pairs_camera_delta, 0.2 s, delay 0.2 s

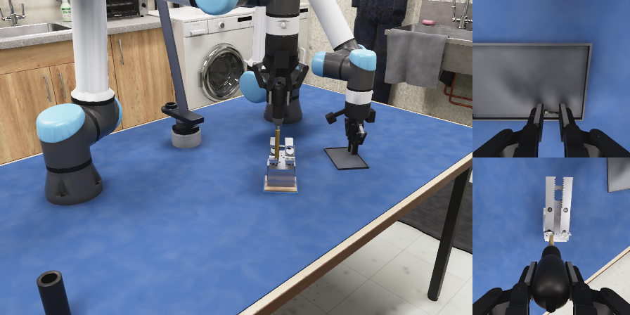R 104 -152 1039, 0 88 48, 100 2 -5, 35. L 371 -37 1357, 1 90 44, -11 -43 89, 19. Camera 592, -1 -90 -44

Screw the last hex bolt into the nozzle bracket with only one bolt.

R: position x=+0 y=-1 z=+0 grip=-35 | L: position x=+0 y=+0 z=+0 grip=-1
